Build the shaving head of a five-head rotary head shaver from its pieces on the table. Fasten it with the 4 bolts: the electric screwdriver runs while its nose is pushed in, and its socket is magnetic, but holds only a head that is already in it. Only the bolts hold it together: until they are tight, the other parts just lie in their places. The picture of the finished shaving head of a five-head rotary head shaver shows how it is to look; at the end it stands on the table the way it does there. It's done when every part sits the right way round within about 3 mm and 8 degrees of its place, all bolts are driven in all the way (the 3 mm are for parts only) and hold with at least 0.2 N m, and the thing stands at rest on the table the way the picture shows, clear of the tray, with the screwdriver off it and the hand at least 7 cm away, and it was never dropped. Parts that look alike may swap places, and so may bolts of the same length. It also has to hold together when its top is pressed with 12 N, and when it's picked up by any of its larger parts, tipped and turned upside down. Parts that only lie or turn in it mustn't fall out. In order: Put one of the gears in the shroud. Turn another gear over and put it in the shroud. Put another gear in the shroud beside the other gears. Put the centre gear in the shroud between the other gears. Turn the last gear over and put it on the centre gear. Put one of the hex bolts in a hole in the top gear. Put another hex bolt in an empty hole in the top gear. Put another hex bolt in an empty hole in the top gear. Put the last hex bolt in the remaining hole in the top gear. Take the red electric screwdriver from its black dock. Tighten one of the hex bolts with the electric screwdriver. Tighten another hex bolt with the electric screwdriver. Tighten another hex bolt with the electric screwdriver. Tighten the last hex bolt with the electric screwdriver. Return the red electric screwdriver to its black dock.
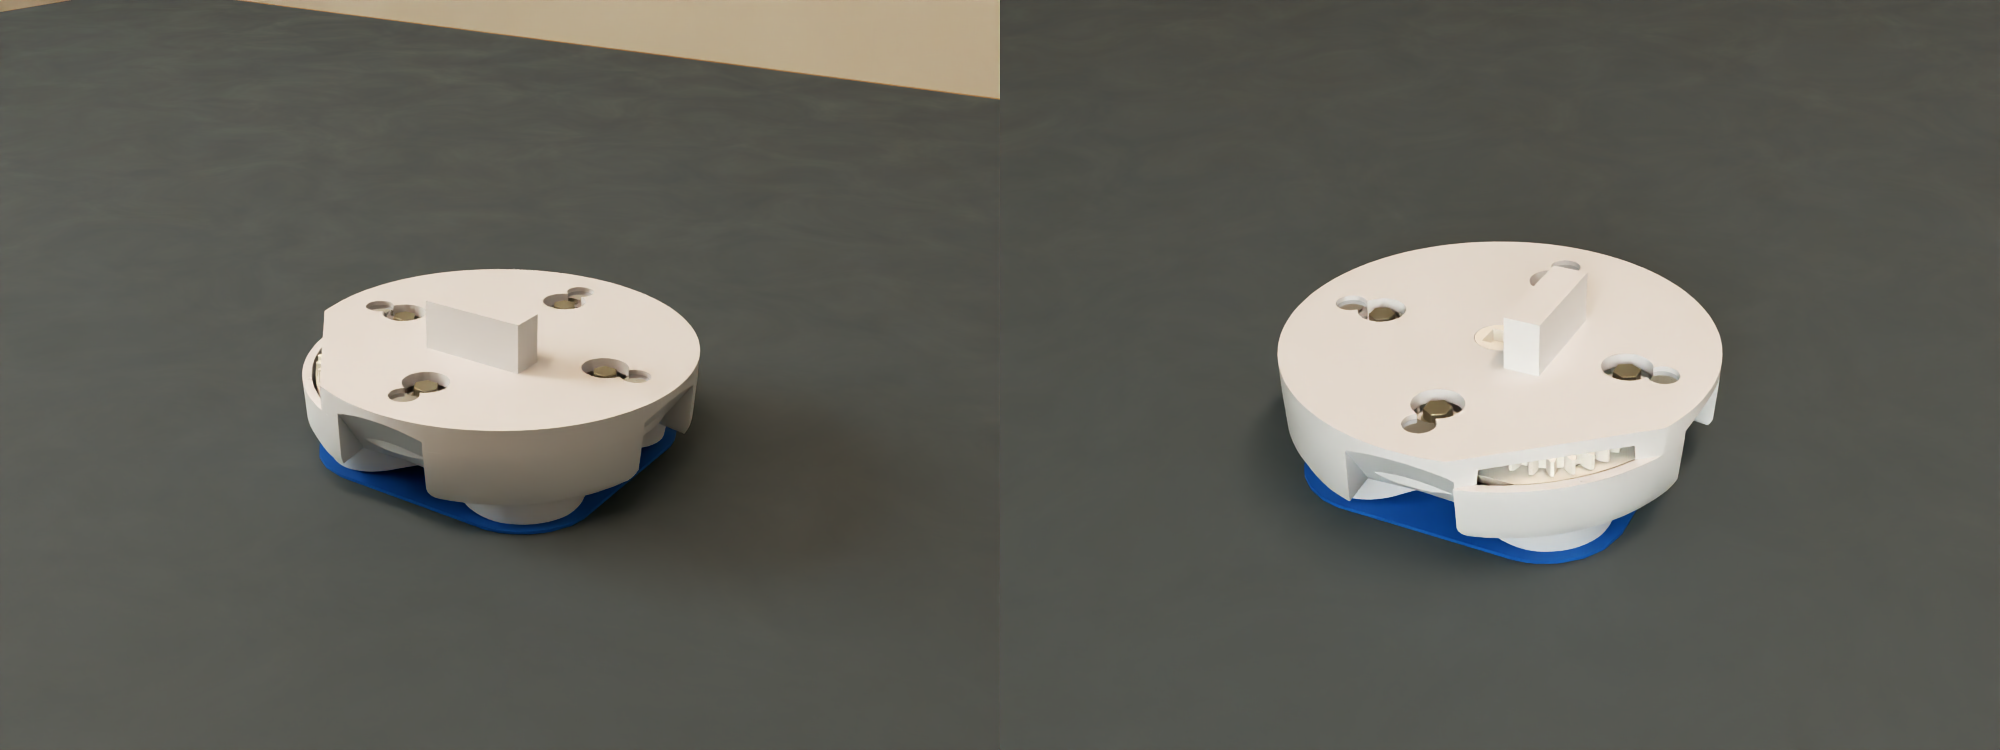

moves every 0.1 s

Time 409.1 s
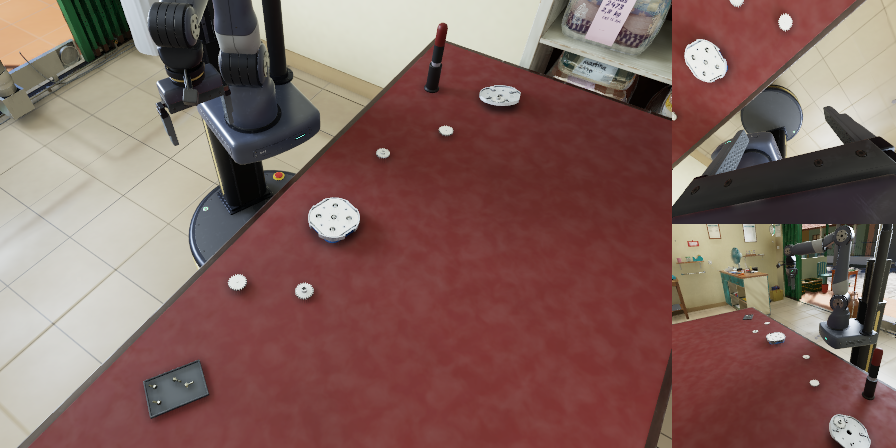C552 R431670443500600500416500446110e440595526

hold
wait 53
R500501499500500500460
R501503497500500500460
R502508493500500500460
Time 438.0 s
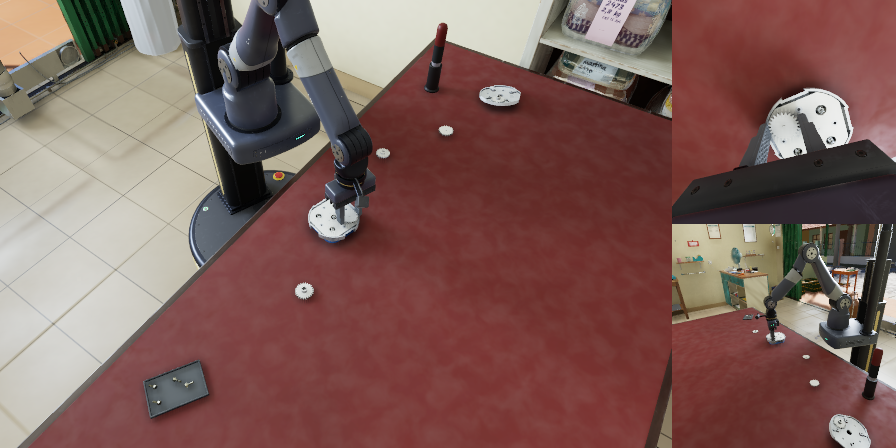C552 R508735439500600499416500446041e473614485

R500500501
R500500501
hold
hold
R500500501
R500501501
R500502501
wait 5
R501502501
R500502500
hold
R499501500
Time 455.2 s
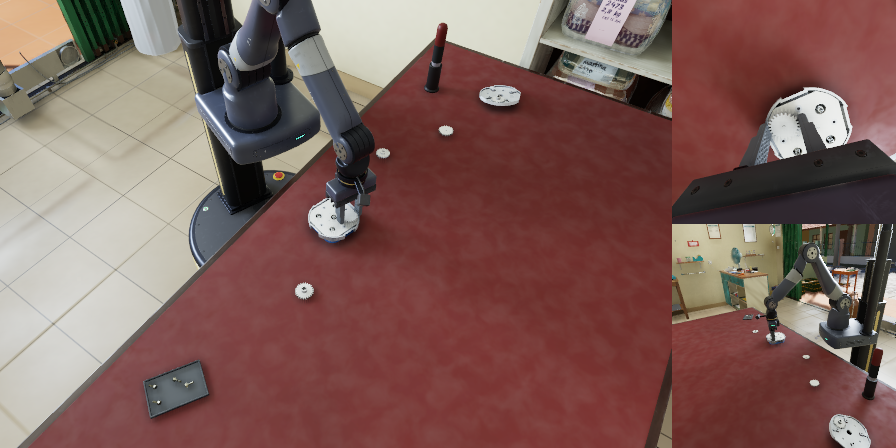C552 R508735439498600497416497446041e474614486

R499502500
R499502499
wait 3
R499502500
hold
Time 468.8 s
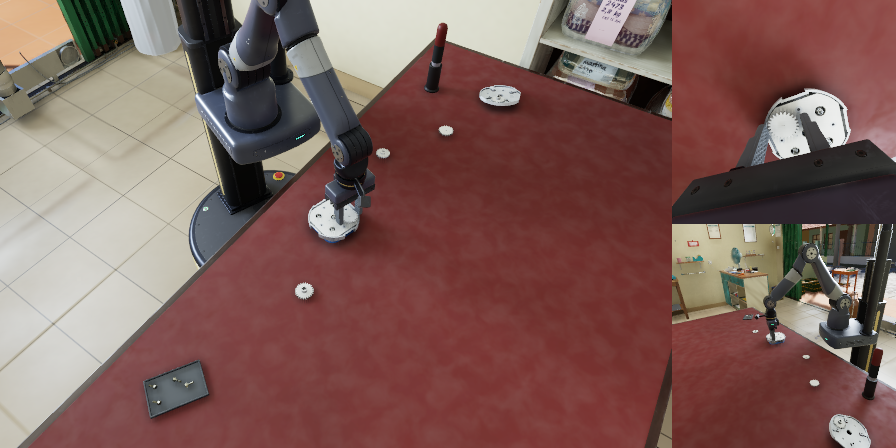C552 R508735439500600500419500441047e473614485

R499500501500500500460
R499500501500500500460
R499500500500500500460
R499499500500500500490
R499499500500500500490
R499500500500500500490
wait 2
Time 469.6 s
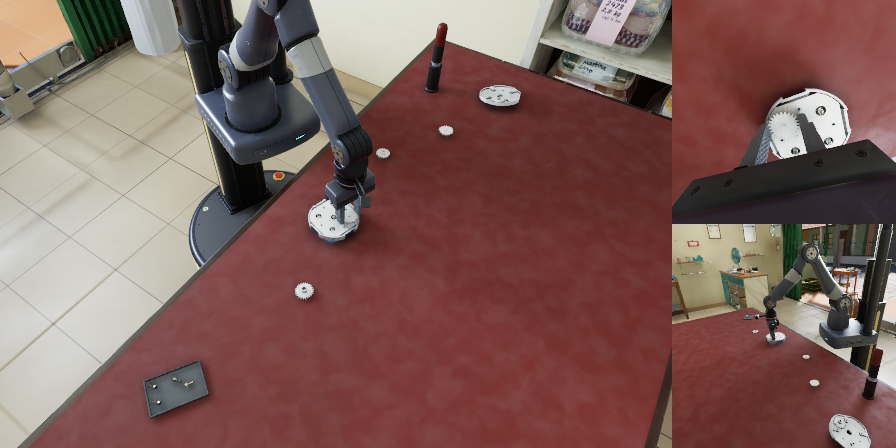C552 R508735439500600501419500441041e473614485

hold
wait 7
R499500500499496500500
R499502500499490500500
R499502500500486500500
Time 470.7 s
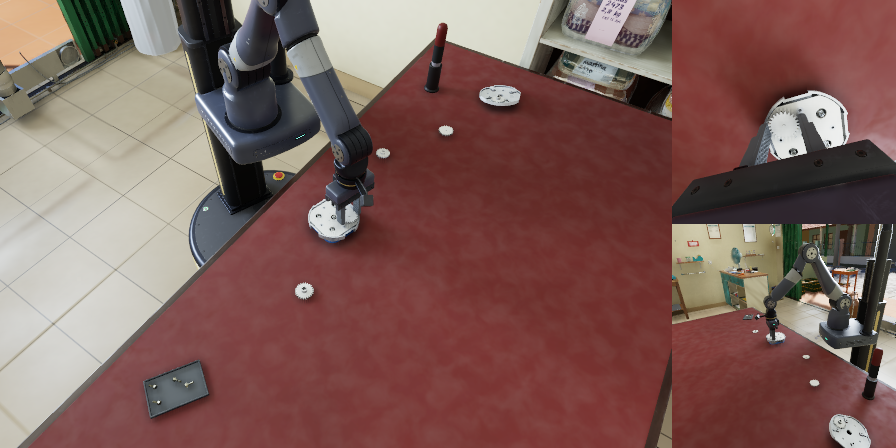C552 R508735439500600500425500434041e473614485

R499502500500484500500
R499501500500483500500
R499500500500484500500
R499499500500485500500
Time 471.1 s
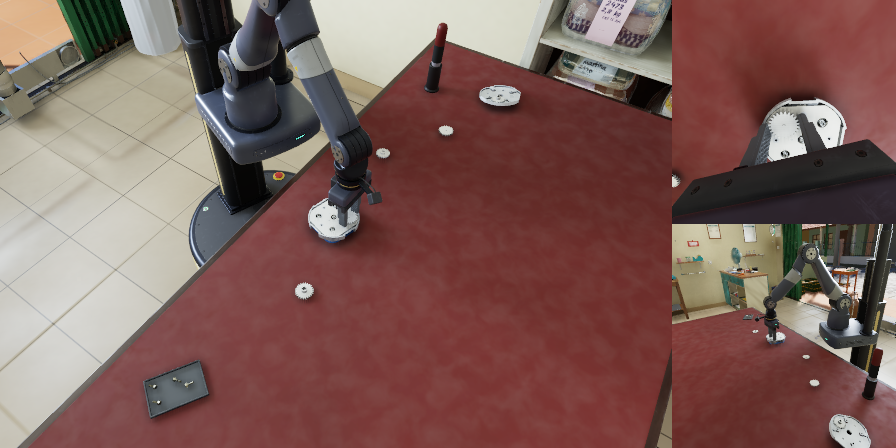C552 R508735439500600501444500417041e474614485

R499499500500484500500
R499499500500484500500
R499500500500484500500
R499499500500502500500
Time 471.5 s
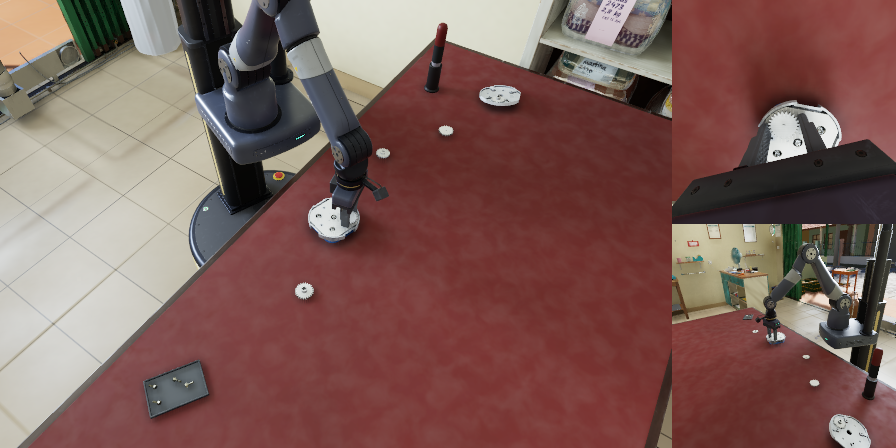C552 R508735439500600501461501408042e474615485

hold
hold
hold
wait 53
R499500500500505500500
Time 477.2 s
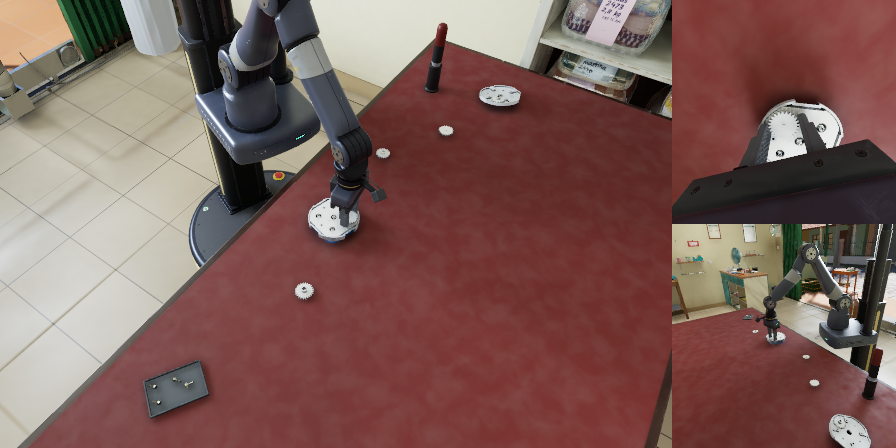C552 R508735439500600501455501411042e474614485

R499500500500511500500
R499499500500515500500
R499499500499516500500
R499499500499516500500
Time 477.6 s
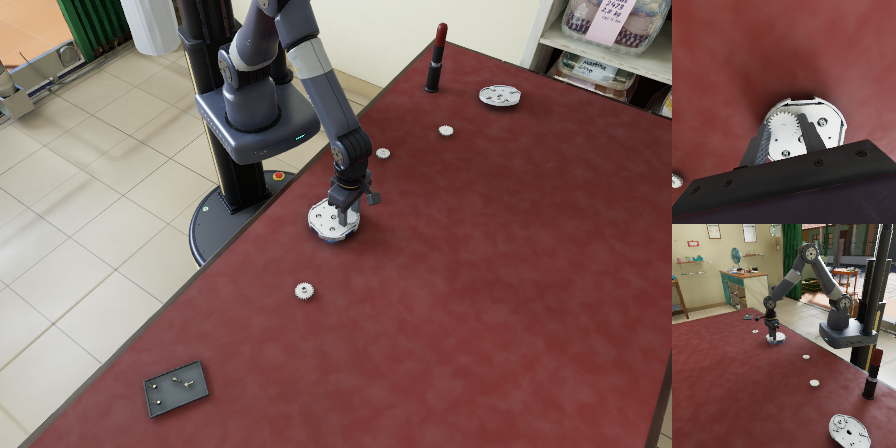C552 R508735439500600501438501422042e474614485

R499500500500516500500
R499500500500516500500
R499500500500516500500
R499499500500499500500
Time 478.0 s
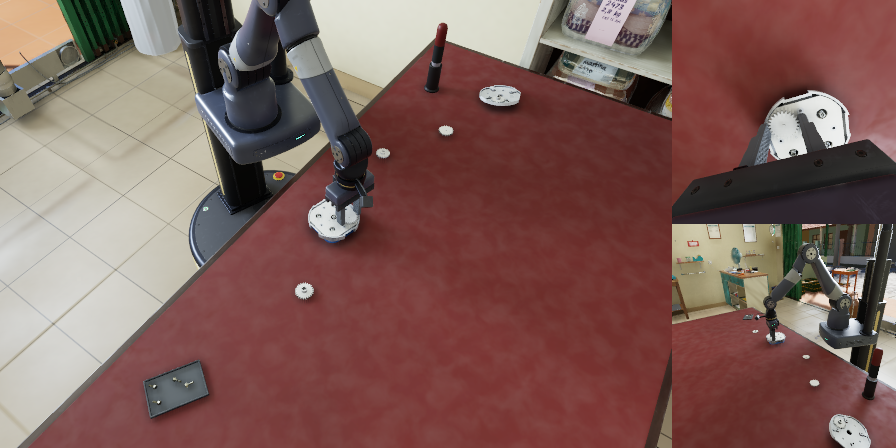C552 R508735439500600501421500438042e474614485

hold
hold
hold
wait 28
R499500500500497500500
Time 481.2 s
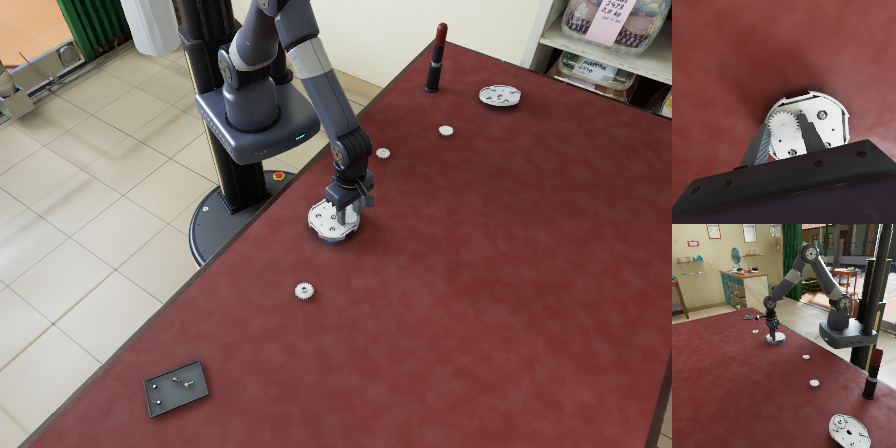C552 R508735439500600501425501433041e473614485

R499500500500492500500
R499500500500489500500
R499500500500488500500
R499499500500492500500
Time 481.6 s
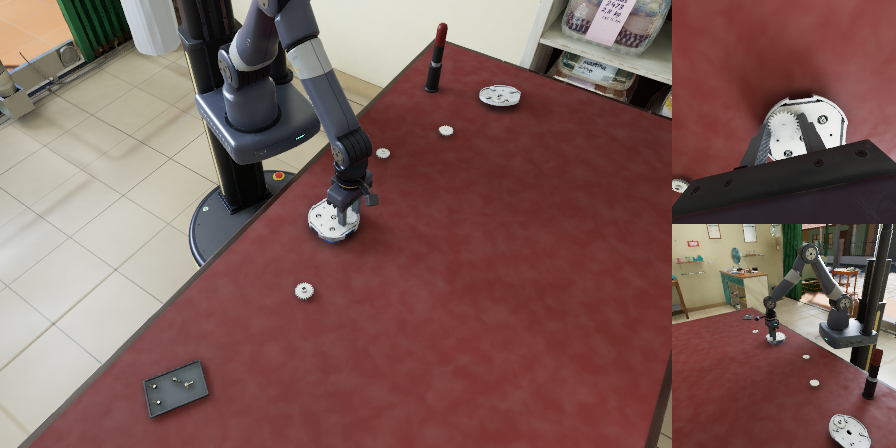C552 R508735439500600501436501423041e474615485

hold
hold
R499499500499500500514
R499499500499500500504
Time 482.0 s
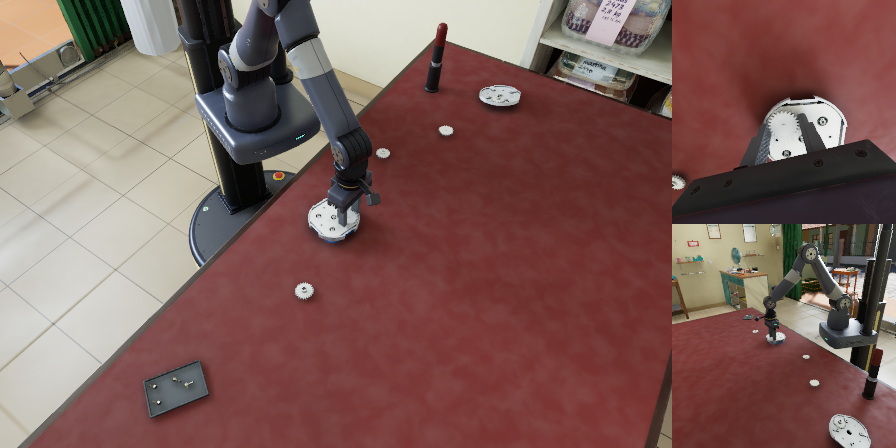C552 R508735439500600501438501421042e474614485

hold
hold
hold
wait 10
R500498501
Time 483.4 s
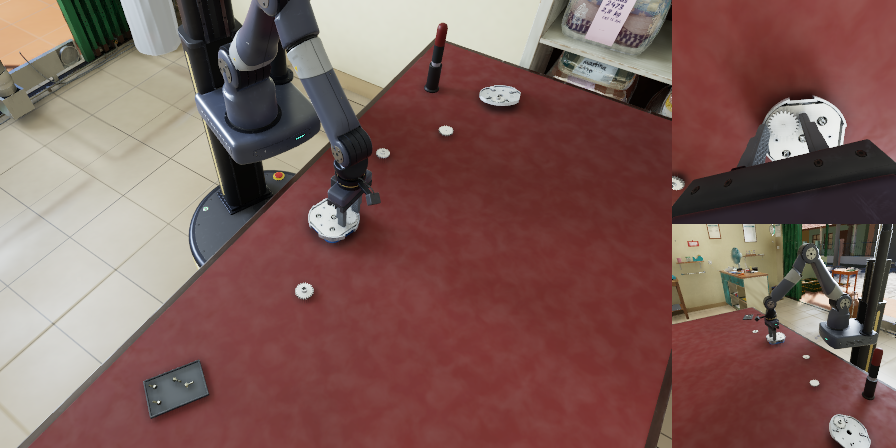C552 R508735439500600501438500422045e473614485

R499495501
R499489500
R498483498501499501513
R496480493501497503500
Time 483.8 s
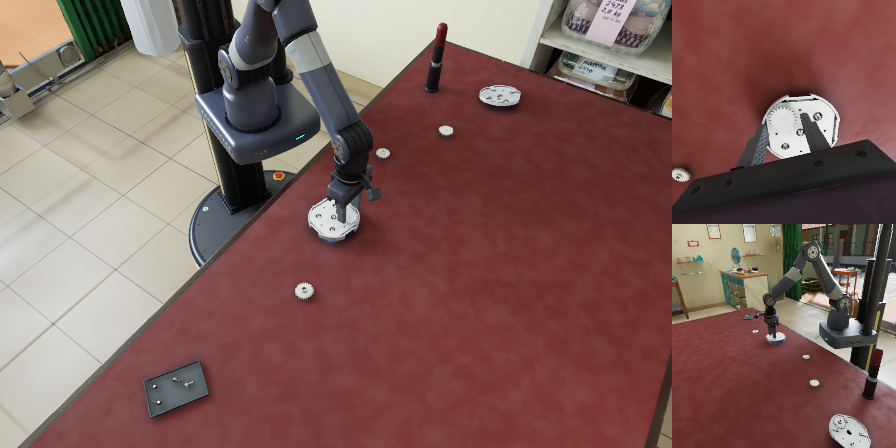C552 R507730438499600501439500421052e472613487

R493482487502495506500
R488488479503492511500
R485494473504489514500
R482499468505487517500
